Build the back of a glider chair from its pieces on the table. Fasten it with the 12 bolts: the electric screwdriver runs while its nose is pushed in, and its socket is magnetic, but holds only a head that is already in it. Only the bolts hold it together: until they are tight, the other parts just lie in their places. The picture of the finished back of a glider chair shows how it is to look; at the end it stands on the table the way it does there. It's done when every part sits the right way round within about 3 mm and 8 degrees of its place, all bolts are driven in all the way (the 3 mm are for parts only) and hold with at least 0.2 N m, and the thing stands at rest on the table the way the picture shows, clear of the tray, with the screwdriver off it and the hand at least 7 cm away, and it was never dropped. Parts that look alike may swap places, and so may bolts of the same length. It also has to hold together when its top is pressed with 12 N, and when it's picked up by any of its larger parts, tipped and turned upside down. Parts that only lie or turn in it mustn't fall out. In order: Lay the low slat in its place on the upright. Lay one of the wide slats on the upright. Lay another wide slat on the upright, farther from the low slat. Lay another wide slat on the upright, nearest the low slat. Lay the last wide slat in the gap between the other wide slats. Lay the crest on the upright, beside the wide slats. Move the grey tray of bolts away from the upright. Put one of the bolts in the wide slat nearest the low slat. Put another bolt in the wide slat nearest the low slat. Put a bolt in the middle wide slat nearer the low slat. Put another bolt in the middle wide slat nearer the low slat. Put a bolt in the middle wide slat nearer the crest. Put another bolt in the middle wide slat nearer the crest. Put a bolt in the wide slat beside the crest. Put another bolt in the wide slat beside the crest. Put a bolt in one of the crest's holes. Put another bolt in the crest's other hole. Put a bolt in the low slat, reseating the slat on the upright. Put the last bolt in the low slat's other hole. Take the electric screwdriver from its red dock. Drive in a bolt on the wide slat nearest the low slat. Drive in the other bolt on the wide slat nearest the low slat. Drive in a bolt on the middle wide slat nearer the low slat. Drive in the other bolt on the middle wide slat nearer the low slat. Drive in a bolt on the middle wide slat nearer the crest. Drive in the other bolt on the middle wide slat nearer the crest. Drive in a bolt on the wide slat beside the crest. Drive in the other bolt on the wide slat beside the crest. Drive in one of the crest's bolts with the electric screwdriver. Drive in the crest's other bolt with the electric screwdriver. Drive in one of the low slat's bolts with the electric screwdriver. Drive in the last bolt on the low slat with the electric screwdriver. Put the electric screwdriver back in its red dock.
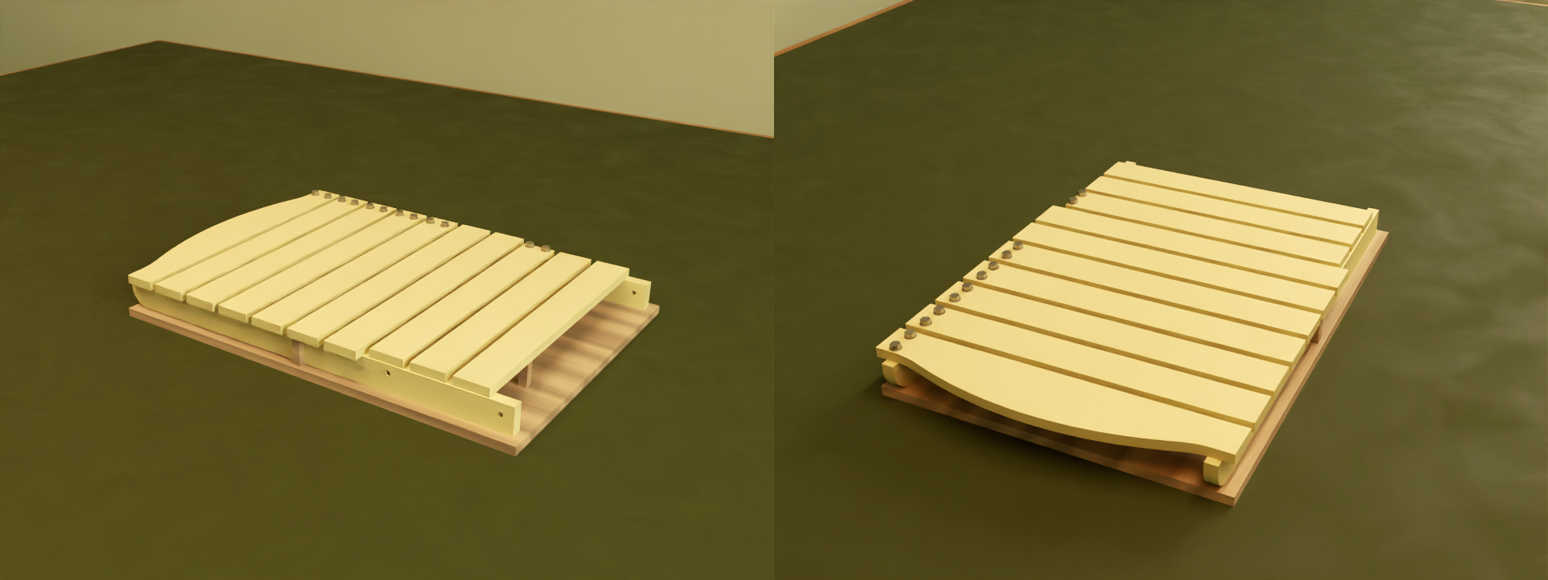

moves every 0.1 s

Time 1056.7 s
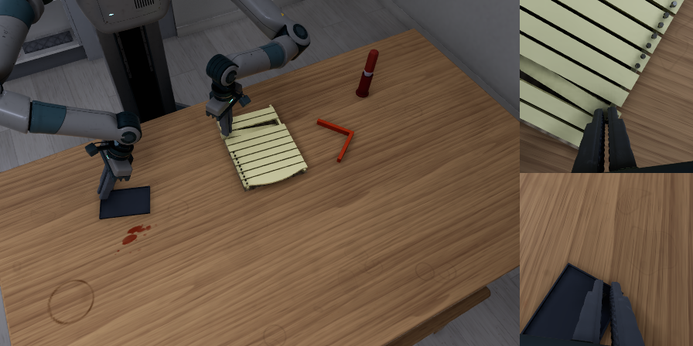C555 R388777418457587475450500587011e343680424 L480772477501600500447501415006e532727540

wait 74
L500499501
L500497501e503494498
L500495501e505490497
L500492500e507486496
L500490501
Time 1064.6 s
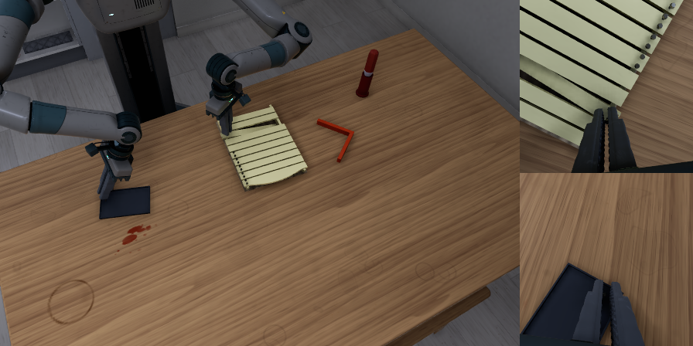C555 R388777418457587475450500587011e343680424 L480771477501600500447501415006e533725539

R499498501 L501489502e508483497
R499495501 L506487503e513478500
R500491501 L512486506e518471505
R504486503 L521485511e524464513
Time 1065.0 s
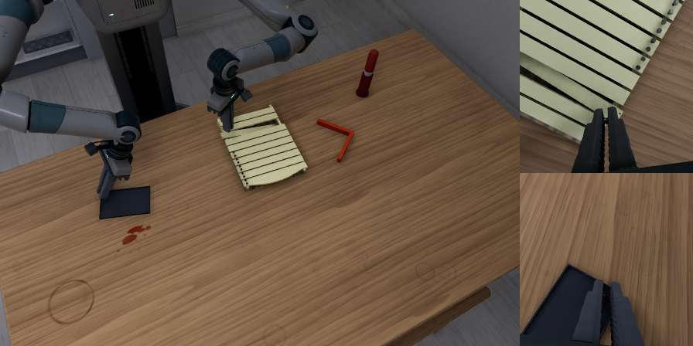C555 R388776418457587475450500587011e343679424 L482767478501600500447501415006e537717539

R509481506500500499531 L529483516e528460521
R516477512501501497500 L539482520
R524476518502501496500 L546480523
R534477524503502494500 L550480525
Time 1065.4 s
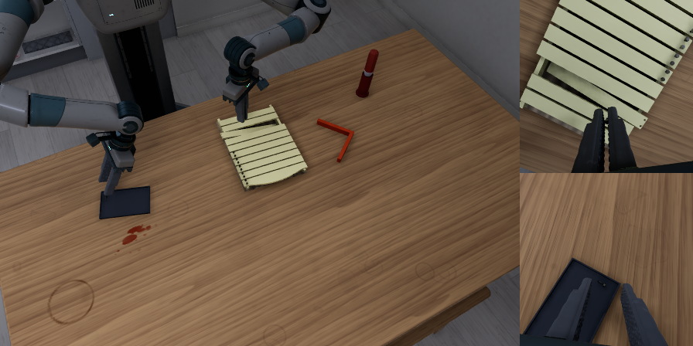C555 R393769422459588476451501587042e345675424 L494761484501600500447500415006e547705549

R543480529503502493500 L551480526
R549483534503502492500 L551481526
R552486536504503491500 L550480526e516478545
R554489537504503491500 L551480527
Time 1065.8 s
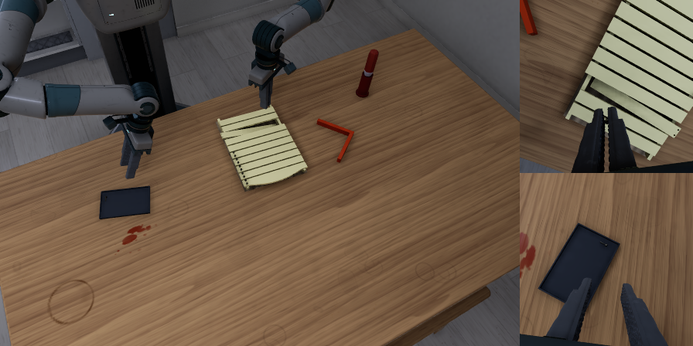C555 R410763433467593481454502589042e355674425 L513754493500600500447500415006e554698567

R554491537505503491500e538501505 L550481527
R556493538504503490500 L548481526
R556495538504503490500 L545482524
R557497539505503490500 L539484521
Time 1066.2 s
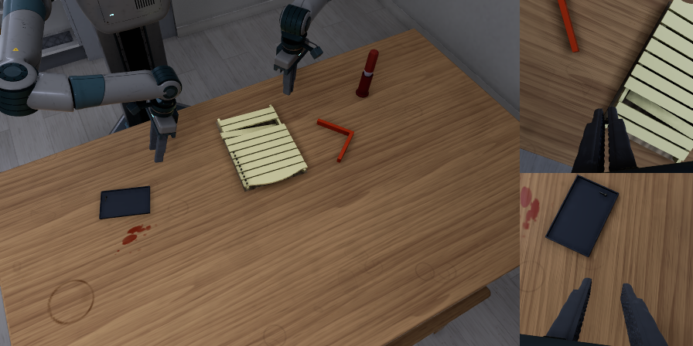C555 R431760446477596487457502590042e369675427 L531747502500600500447500415006e558691582

R556498539505502490500 L532488518
R556499539505502490500 L523491513
R555500539505503490500 L515494509
R553503539505503491500
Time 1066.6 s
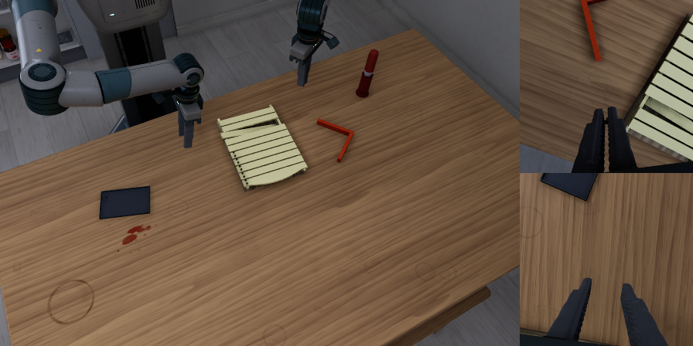C555 R451760460488599493460501592042e383678431 L541744507500600500447500415006e558688590

R550506537504503491500 L502498502
R545509532504502492500
R538512525503502493500
R527514519502501495500
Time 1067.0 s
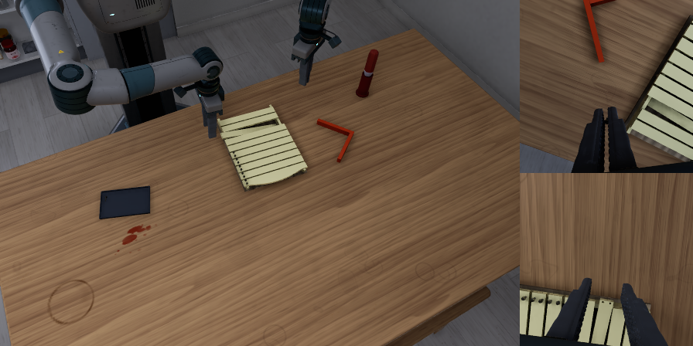C555 R469763472497600499463500593042e395684437 L542744508500600500447500415006e558688590

R518514513502501496500
R509511508
R503507503
R500503501
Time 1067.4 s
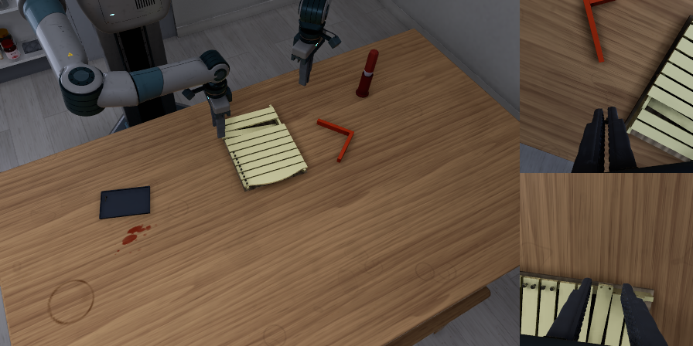C555 R474768475500600500464500593042e398688439 L542744508500600500447500415006e558688590

hold
hold
hold
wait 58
R499499501500500499494
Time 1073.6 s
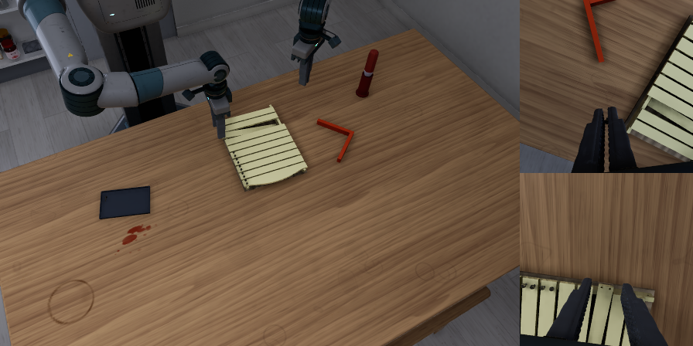C555 R474768475500600500464500593042e398688439 L542744508500600500447500415006e558688590

R499501501
R499504501
R498506500
R498507500
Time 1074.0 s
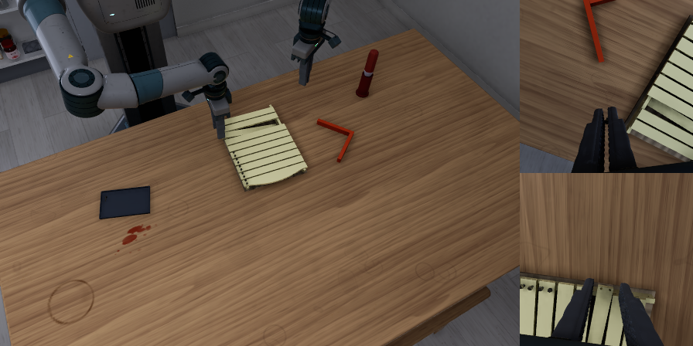C555 R474770475501600500464500593036e397689439 L542744508500600500447500415006e558688590

R498506500
R499506501
R499506501
R499506501
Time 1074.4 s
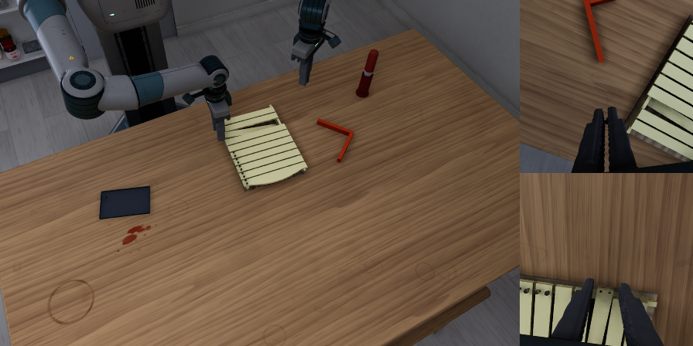C555 R474772475501600500464500593036e397690439 L542744508500600500447500415006e558688590

R499506500
R499506500
R498506501
R498505501
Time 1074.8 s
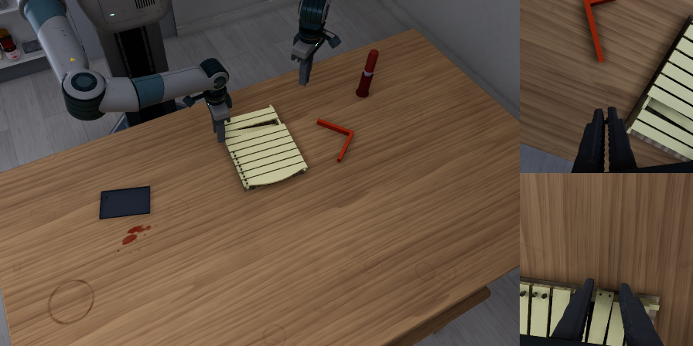C555 R474775475501600500464500593036e397692440 L542744508500600500447500415006e558688590

R499504501e503500502
R499504501
R499499501e501502501
hold
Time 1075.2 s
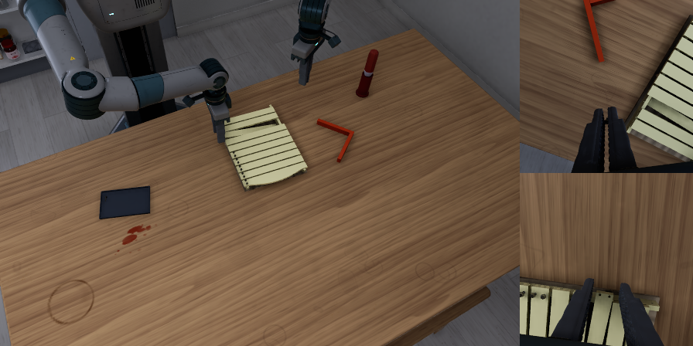C555 R474775475501600500464500593036e398692440 L542744508500600500447500415006e558687590

hold
hold
hold
hold
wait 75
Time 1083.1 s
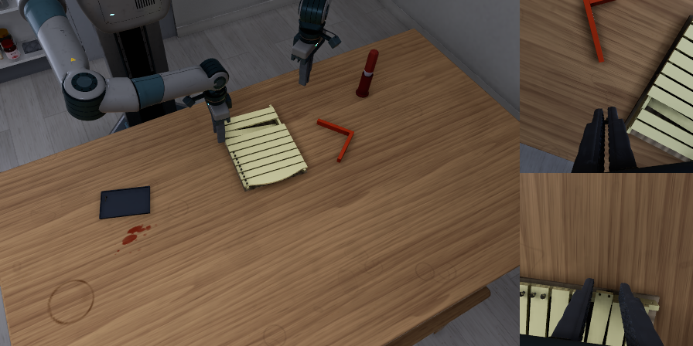C555 R474775476501600500464500593036e397692440 L542744508500600500447500415006e558687590

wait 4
R499498500
R499497500
R498497499
R497498499
R497498499
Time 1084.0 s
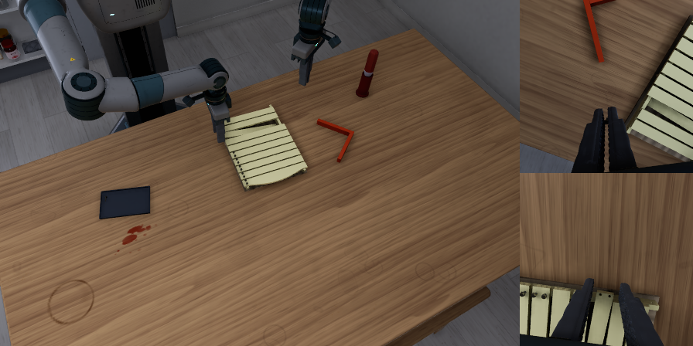C555 R473774475501600500464500593036e397692439 L542744508500600500447500415006e558687590

hold
hold
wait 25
R499500500
hold
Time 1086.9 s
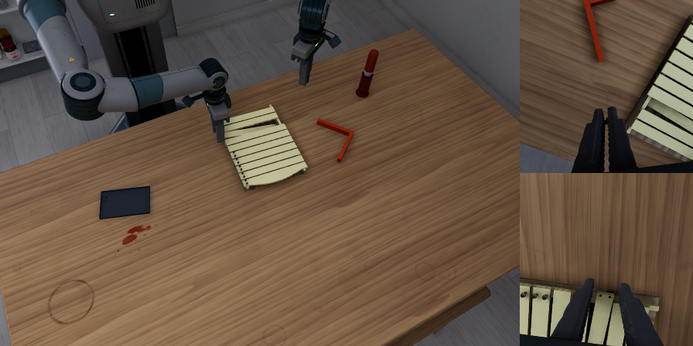C555 R473774475501600500464500593036e397692439 L542744508500600500447500415006e558687590

hold
R499501500
hold
R499502500
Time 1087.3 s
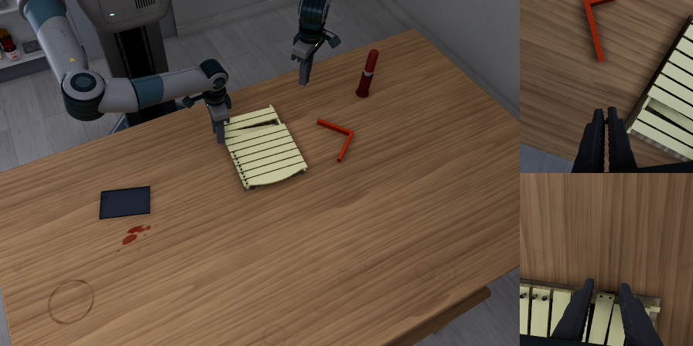C555 R473775475501600500464500593036e397692439 L542744508500600500447500415006e558687590

R499502500
R498503501
R498502501
R499501500
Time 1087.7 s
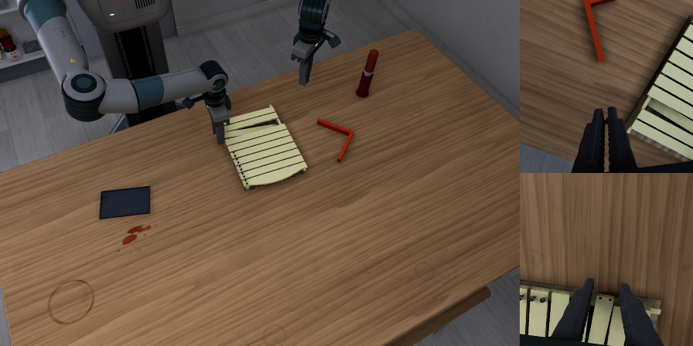C555 R473776475501600500464500593036e397693439 L542744508500600500447500415006e558687590

R499500500
R499500500
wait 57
R500499501
hold
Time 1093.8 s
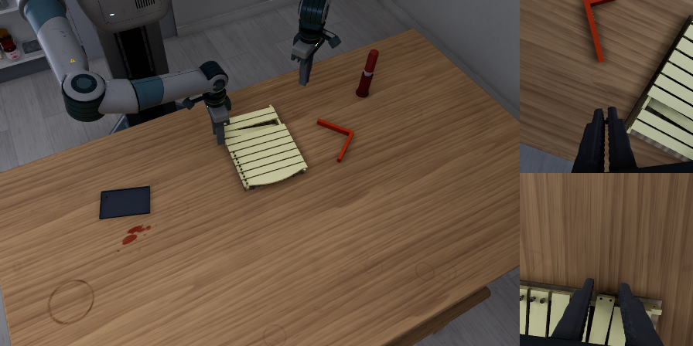C555 R473777475501600500464500593036e397693440 L542744508500600500447500415006e558687590

R500499501
R499499501499500500497
hold
hold
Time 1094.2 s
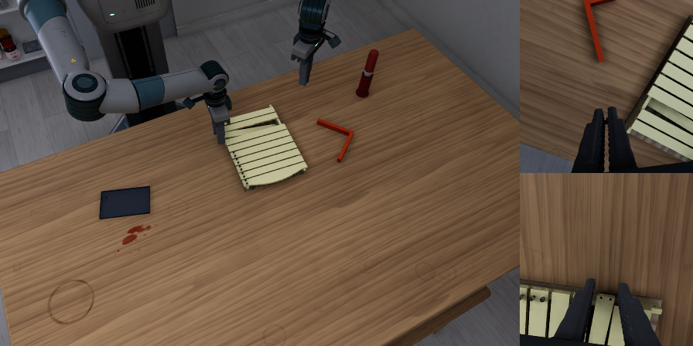C555 R473777475501600500464500593033e397693440 L542744508500600500447500415006e558687590

R499499500500500500497
hold
R499499500500500500497
hold
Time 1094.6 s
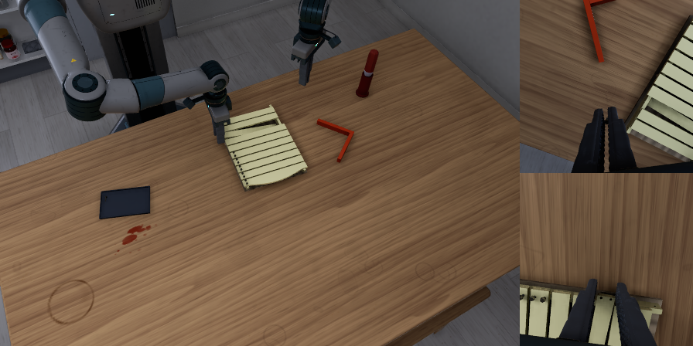C555 R473777475501600500464500593027e397693440 L542744508500600500447500415006e558687590

R499499501500500500497
hold
R499499501500500500497
hold
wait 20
